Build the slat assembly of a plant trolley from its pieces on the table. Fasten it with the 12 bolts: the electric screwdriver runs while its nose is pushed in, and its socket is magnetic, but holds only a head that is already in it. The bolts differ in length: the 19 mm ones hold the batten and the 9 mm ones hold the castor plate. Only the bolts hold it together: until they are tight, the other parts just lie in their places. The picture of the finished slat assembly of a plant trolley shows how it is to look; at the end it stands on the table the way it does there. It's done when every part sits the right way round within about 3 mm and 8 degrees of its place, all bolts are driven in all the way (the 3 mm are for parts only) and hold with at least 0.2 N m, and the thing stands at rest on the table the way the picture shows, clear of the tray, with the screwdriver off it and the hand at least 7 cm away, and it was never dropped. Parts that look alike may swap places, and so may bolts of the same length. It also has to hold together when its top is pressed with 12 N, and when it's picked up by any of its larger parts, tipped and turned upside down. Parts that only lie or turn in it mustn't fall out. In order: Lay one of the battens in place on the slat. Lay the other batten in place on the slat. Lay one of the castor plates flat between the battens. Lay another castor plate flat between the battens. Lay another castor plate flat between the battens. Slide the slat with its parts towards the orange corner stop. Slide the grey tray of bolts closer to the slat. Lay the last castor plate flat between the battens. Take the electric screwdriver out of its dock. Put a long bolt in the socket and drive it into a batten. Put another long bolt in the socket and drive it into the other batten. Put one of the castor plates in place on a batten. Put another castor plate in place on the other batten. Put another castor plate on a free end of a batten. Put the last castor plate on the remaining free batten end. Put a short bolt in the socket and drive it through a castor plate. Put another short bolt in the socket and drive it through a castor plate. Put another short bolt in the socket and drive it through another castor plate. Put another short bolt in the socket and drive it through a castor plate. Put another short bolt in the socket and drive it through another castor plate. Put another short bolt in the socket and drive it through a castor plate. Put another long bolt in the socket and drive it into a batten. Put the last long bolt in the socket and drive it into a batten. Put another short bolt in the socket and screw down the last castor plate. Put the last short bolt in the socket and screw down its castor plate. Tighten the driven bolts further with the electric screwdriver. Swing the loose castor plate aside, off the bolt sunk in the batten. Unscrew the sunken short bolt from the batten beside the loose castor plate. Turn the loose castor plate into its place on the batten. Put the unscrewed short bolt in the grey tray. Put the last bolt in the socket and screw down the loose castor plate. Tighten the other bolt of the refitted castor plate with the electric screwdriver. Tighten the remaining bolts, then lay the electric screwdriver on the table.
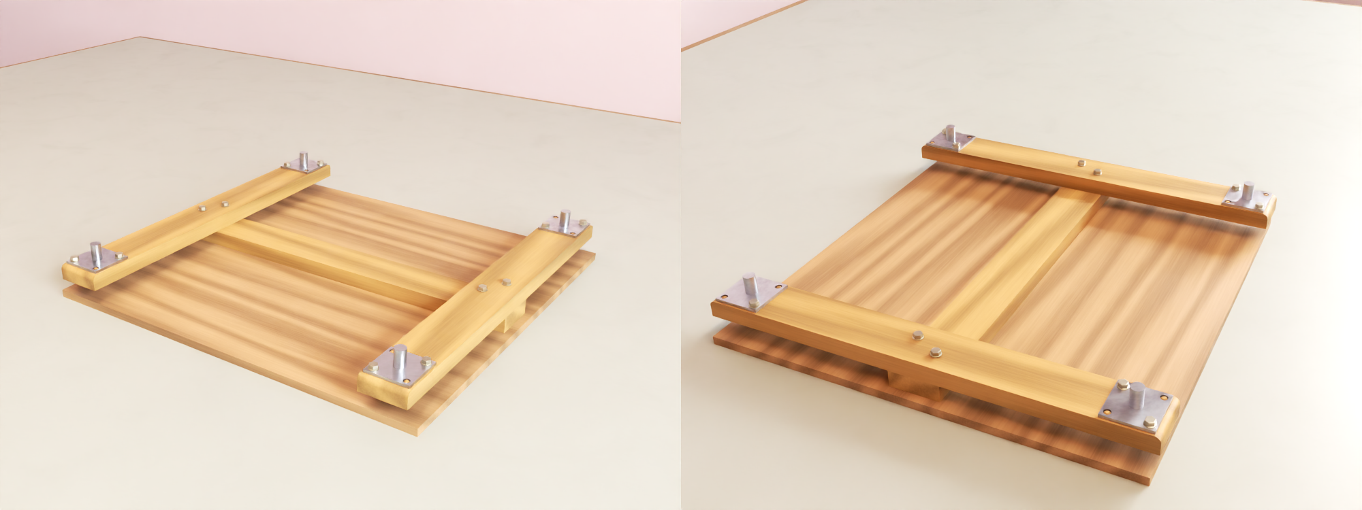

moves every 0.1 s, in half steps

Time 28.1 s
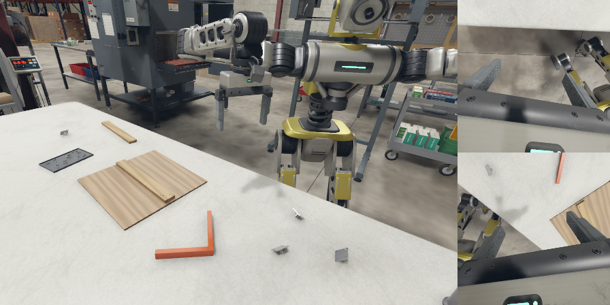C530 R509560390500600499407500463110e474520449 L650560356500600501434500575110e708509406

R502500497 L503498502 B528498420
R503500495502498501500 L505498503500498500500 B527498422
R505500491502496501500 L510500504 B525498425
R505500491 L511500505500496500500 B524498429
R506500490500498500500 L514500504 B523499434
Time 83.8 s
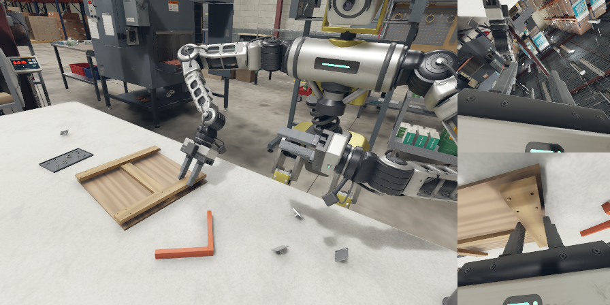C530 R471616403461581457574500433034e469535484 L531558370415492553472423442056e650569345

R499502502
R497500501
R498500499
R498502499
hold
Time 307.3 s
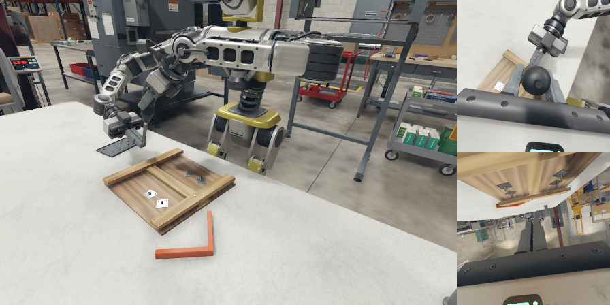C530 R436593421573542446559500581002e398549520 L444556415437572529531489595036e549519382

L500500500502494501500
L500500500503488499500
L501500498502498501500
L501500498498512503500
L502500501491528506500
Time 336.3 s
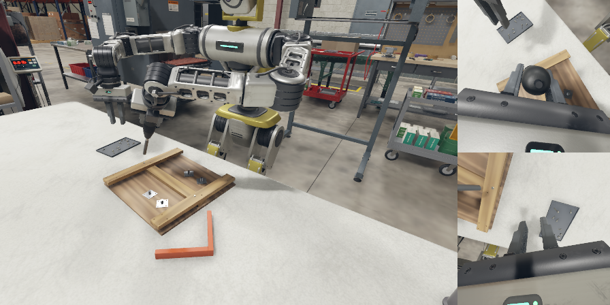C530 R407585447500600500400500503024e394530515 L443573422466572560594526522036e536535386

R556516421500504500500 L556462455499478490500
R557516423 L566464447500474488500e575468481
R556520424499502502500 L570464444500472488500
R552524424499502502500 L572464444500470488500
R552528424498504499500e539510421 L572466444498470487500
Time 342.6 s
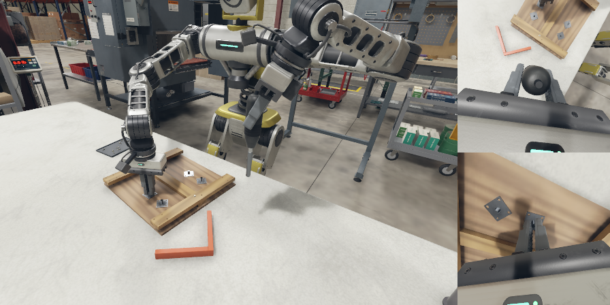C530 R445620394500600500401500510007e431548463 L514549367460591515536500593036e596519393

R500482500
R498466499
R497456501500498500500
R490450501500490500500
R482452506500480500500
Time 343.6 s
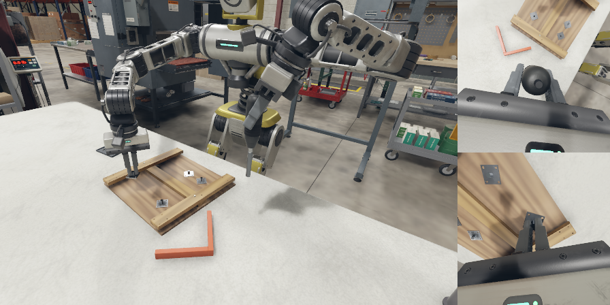C530 R432605398500600500411500455007e420540468 L514549367460591515536500593036e596518393

R448498520500432500500
R448500520500430500500
R448502520500430500500
R448506520500432500500
R448510520500434500500
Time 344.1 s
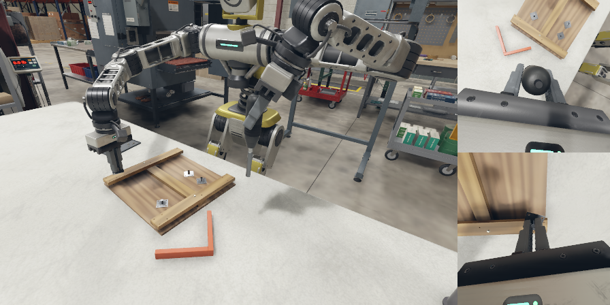C530 R418605404500600500454500411007e413539474 L514549367460591515536500593036e596518393

R455514517500444500500e484496514
R467520512500458500500
R480524509499474502500
R490526508499486502500
R495520504
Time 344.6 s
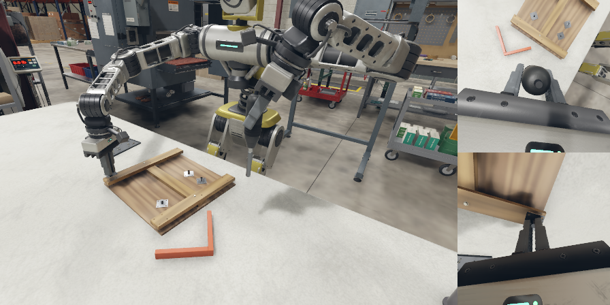C530 R412611406499600500481500402007e411540477 L514549367460591515536500593036e596519393

R497514501
hold
hold
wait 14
R502502501
R502506501500498500500
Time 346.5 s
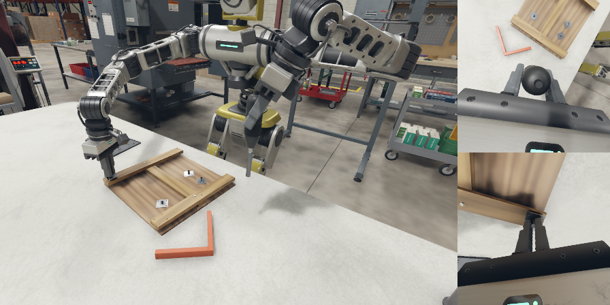C530 R412612406499600500481500402007e411541477 L514549367460591515536500593036e596519393

R500510500
R499508497
hold
hold
R502502501
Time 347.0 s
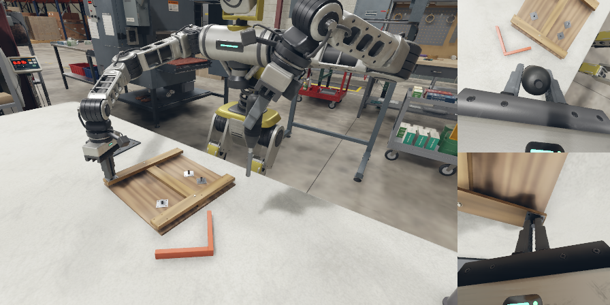C530 R412614406499600500482500402007e412542476 L514549367460591515536500593036e596519392

hold
R501502503
R499502502
R500504500
R500504500
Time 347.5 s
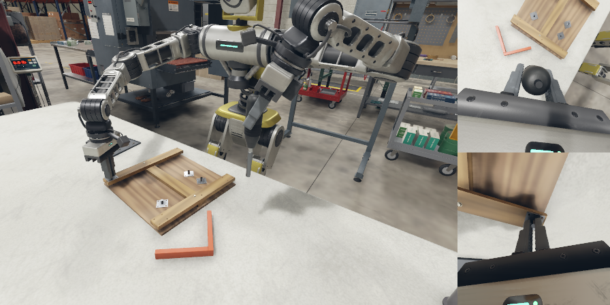C530 R412614406499600500482500402007e412542476 L514549367460591515536500593036e596519392

R502506501
hold
hold
hold
hold
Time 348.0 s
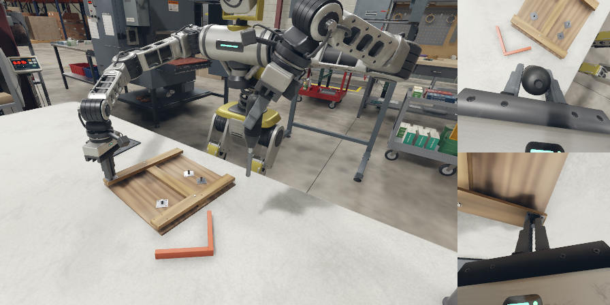C530 R412614406499600500482500402007e412542477 L514549367460591515536500593036e596519392

hold
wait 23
R502506501502500501516
hold
hold
hold
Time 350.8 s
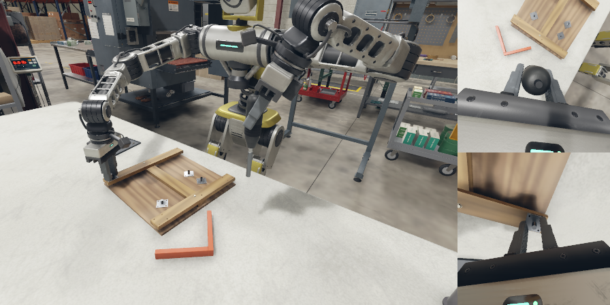C530 R412615407499600501482500402023e412542476 L514549367460591515536500593036e596519392

R498498499
R498490499
R502482497498500499500
R514472492497500493500
R530468486496502488500
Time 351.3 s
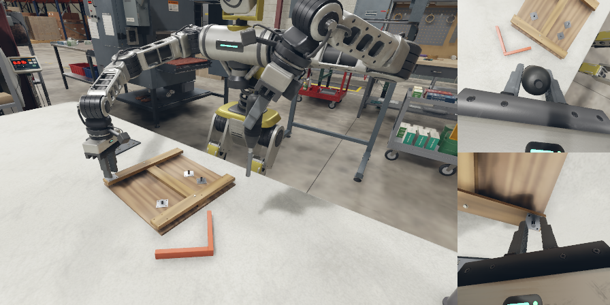C530 R414610405502600499482499402023e412541476 L514549367460591515536500593036e596519392

R552468473494506480500
R570474463492508471500
R582482459490508466500
R586488457489510465504e524512480
R587494455490510463500
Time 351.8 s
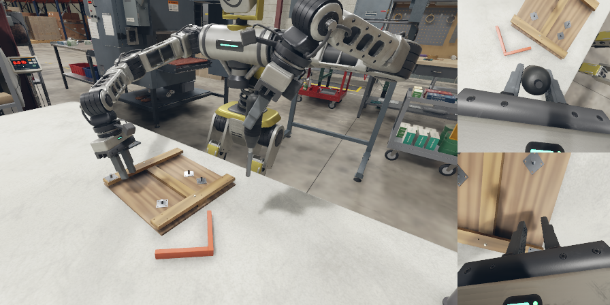C530 R433605395529595490473497404027e416543473 L514549367460591515536500593036e596518393

R586498457490510463500
R581506461492508464500
R571510464493508470500
R555518473496506476500
R537522483496504483503
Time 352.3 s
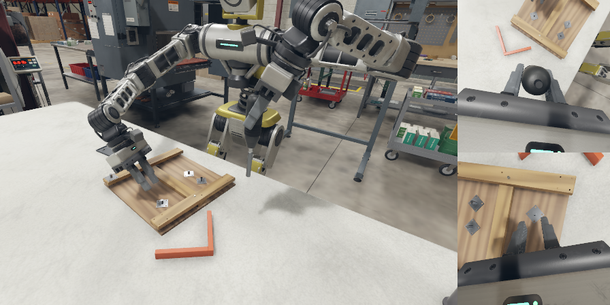C530 R452608386552583482467500406029e426549467 L514549367460591515536500593036e596518393

R517522492
R504516498498500499494
hold
R499502502500500500500
hold
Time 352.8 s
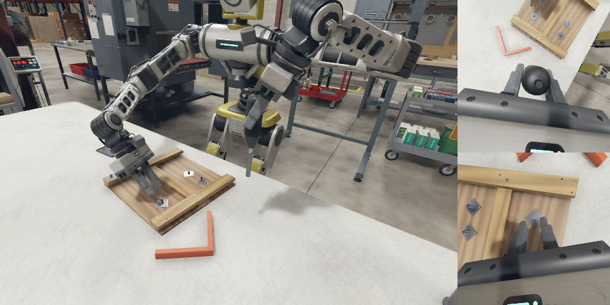C530 R453611385554582481466500406024e428551466 L514549367460591515536500593036e596518393

hold
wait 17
R502500501
R504504500
R507510500
R512518496
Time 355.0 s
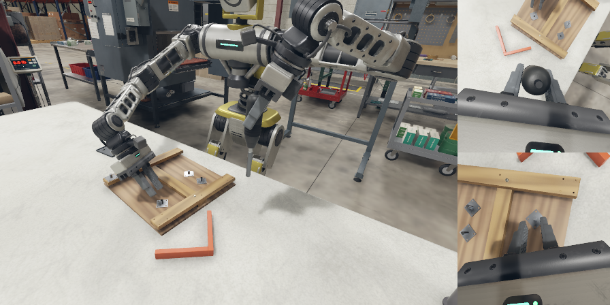C530 R454612385554582481466500406024e429551466 L514549367460591515536500593036e596518393

R516524493
R519528493
R518528494
R514522497
R508514498
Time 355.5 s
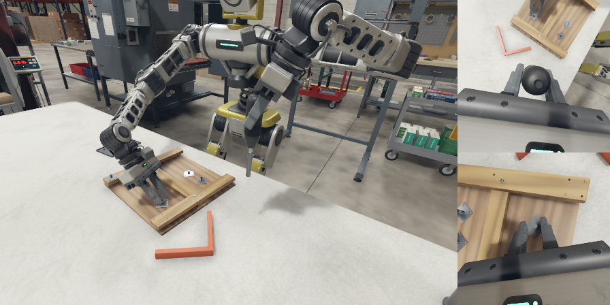C530 R458618384554582481466500406024e435553463 L514549367460591515536500593036e596518393

R504506498
hold
hold
R500498500500500500476
hold
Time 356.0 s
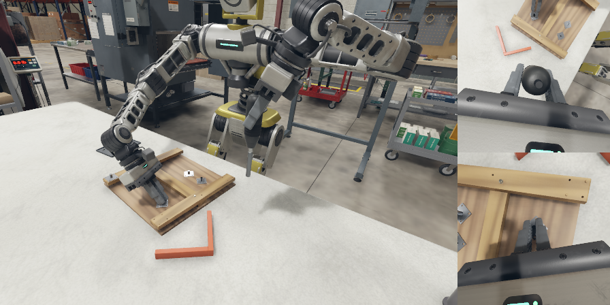C530 R458619383554582481466500406007e436553463 L514549367460591515536500593036e596518393

hold
hold
hold
R500500500
hold
R500500500
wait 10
R500496500
R500486500
R500472500
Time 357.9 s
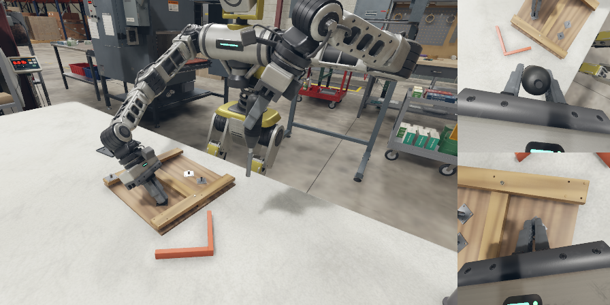C530 R459617383554582481466500406007e435553463 L514549367460591515536500593036e596518393

R498460499e467488508
R499452494500506500500
R500452488502516501500
R503458476502530504500
R506474464504542505500
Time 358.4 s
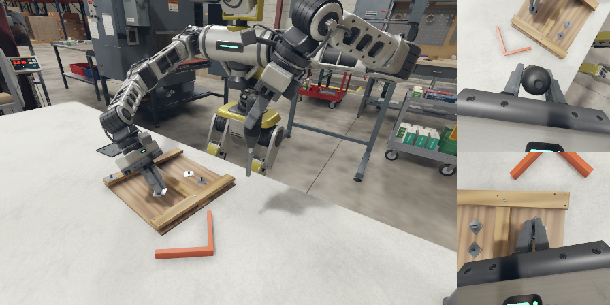C530 R459606379548583474452500412007e428550465 L514549367460591515536500593036e596519392

R508486453502552504500
R512494446501560503500
R510498445499564502500
R509502447496562500500
R507508455495556497500e524492484
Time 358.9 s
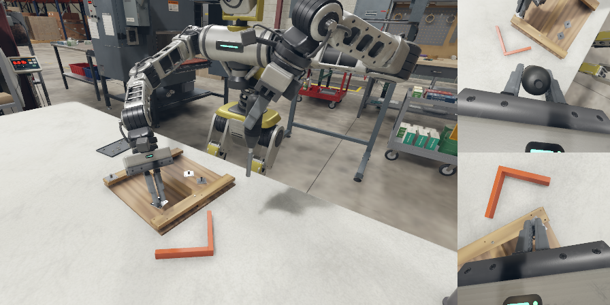C530 R461605366527583452414499450007e431548462 L514549367460591515536500593036e596519392

R505514465495546497500
R503520476497532498500
R503526488498518499500
R500522496
R498514499
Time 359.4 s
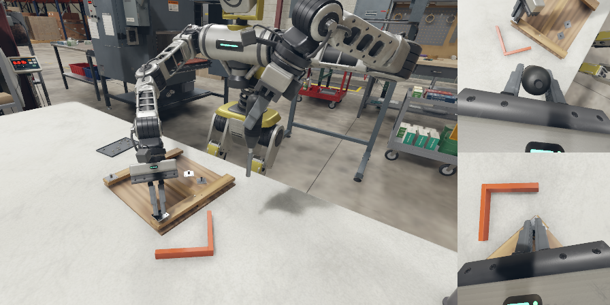C530 R462610361518582446405500468007e437549460 L514549367460591515536500593036e596518393

R500508500
hold
hold
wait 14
R500502500
R500508500501500498500
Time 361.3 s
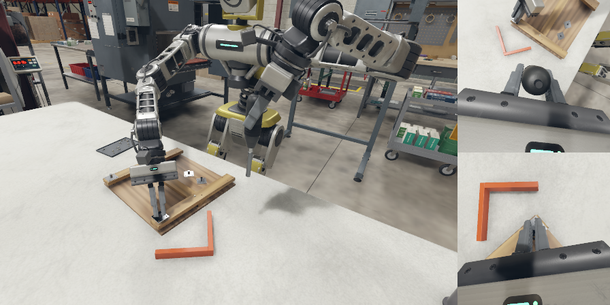C530 R462611361518582446405500468007e438549459 L514549367460591515536500593036e596518393

R500510500
R501506498
R501502498
R503502499
R502502501
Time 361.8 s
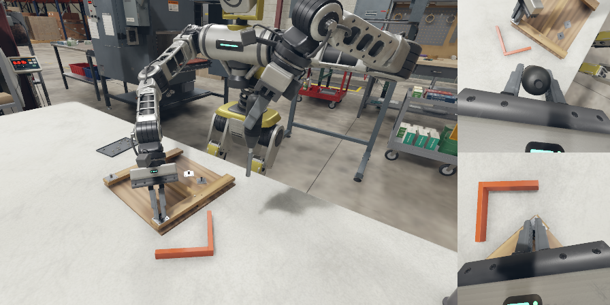C530 R462613361519582446405501468007e439550459 L514549367460591515536500593036e596518393

R500502504
hold
R497500501
R498502499
R500504500
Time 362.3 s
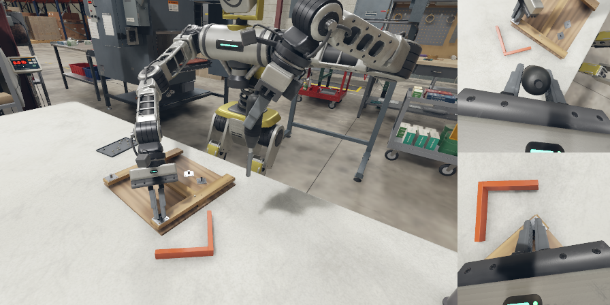C530 R462613361519582446405501468007e439550459 L514549367460591515536500593036e596518393

hold
hold
hold
hold
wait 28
R502504501502500501516
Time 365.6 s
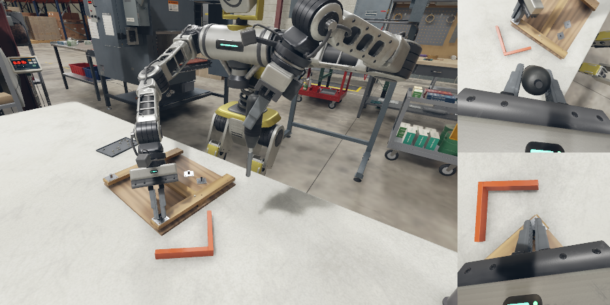C530 R462613361519582446405500468007e439550459 L514549367460591515536500593036e596518393

hold
hold
hold
hold
R500494500
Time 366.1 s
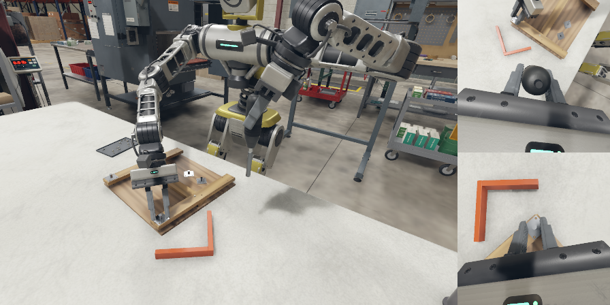C530 R462613361518582446405500468023e440550459 L514549367460591515536500593036e596518393

R502486501
R502474508502496501500
R507468523503492502500
R515468544504486505500
R523472566507478507504
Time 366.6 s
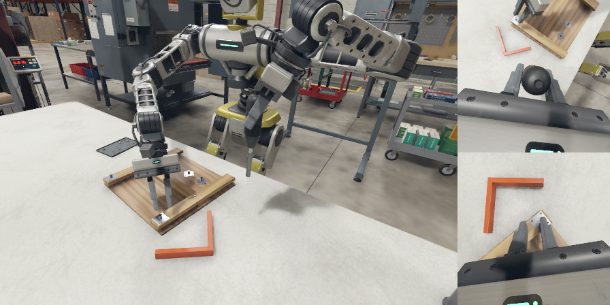C530 R463608364519584449407500464023e432548462 L514549367460590515536500593036e596518393

R528478581511472509500e445480527
R531484590513468510500
R534488594513466510497
R533492598512466507500
R533498598512466507500
